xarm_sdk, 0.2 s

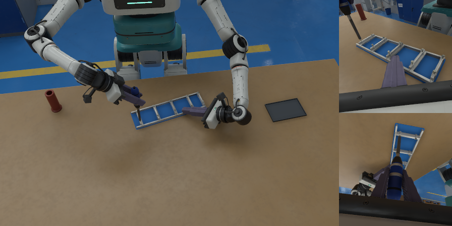R 485 -7 919, -22 60 -77, -94 -34 0, 30. L 446 170 787, -45 -80 -39, -87 49 0, 0. Base. Camera 1350 150 1920, -62 -3 -78, 1 100 -5
right.set_servo_cartesian([484.9, -7.2, 918.5, -179.9, 39.4, -70.0])
right.set_gripper_position(201)
left.set_servo_cartesian([445.7, 170.2, 786.5, -179.3, -66.7, -119.8])
left.set_gripper_position(0)
base.move(0.0, 0.0, 0.0)

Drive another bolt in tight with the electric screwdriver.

right.set_servo_cartesian([485.9, -7.1, 917.5, -179.9, 39.4, -70.0])
right.set_gripper_position(0)
left.set_servo_cartesian([445.1, 171.1, 781.9, -180.3, -66.0, -118.7])
base.move(-0.1, -0.2, 0.0)
